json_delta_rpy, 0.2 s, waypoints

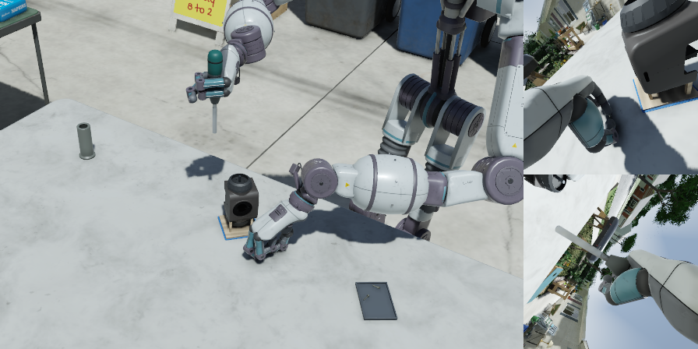R 743 -197 376, 97 -26 -2, 26 97 1, 0, tips 47 74 129, 29 48 84, 8 47 83. L 685 77 -1, 0 0 -100, -99 16 0, 3, tips 24 -40 133, 27 -72 135, 9 -55 83. Base. Camera 1482 913 1112, -54 -59 -60, -76 64 5

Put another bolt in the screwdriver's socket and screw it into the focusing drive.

{"right": {"position": {"x": -0.2, "y": 0.2, "z": 0.6}, "rotation": {"roll": 0.2, "pitch": 0.5, "yaw": 0.0}, "thumb": {"thumb_x": -1.1, "thumb_y": 3.2, "thumb_z": -1.7}, "index": {"index_x": 1.5, "index_y": 7.9, "index_z": -11.0}, "middle": {"middle_x": 0.1, "middle_y": 8.0, "middle_z": -10.0}}, "left": {"position": {"x": 1.5, "y": 8.8, "z": 1.0}, "rotation": {"roll": 0.2, "pitch": 0.1, "yaw": -1.5}, "grip": 0.00, "thumb": {"thumb_x": 0.4, "thumb_y": -3.8, "thumb_z": -1.1}, "index": {"index_x": 0.4, "index_y": 2.1, "index_z": -0.7}, "middle": {"middle_x": 0.0, "middle_y": 0.5, "middle_z": 0.6}}}
